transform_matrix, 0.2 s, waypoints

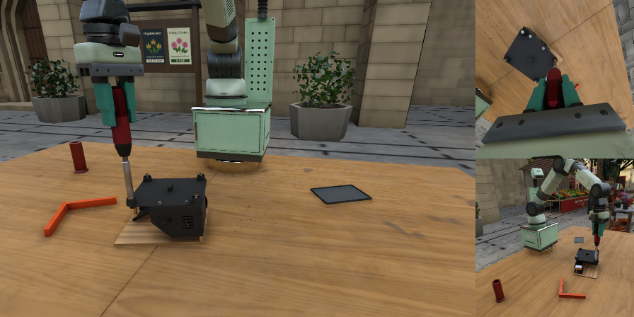R 525 -90 273, 0 0 -100, 93 -36 0, 30. Camera 934 229 353, -92 -21 -32, -22 97 0
matrix: 0.358 0.934 0.001 0.525 0.934 -0.358 -0.001 -0.090 -0.001 0.001 -1.000 0.273; gripper: 0.030

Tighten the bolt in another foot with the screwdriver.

matrix: 0.359 0.933 0.002 0.525 0.933 -0.359 -0.001 -0.090 0.000 0.002 -1.000 0.275; gripper: 0.000
